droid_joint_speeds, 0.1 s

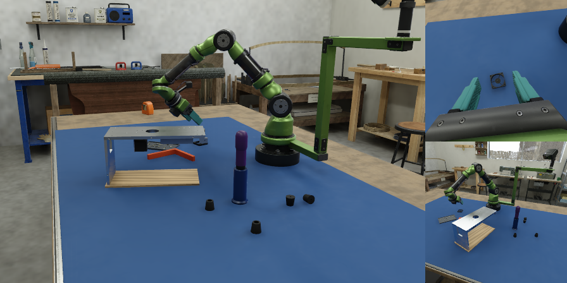R joints 28 37 -7 93 -61 102 -66, 237 -291 117, -70 -18 -69, -23 97 -2, 66. Camera 768 1223 473, -36 -89 -27, -93 38 1

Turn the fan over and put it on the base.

[-0.07, 0.56, -0.15, 0.02, -0.27, 0.00, 0.09, 0.30]
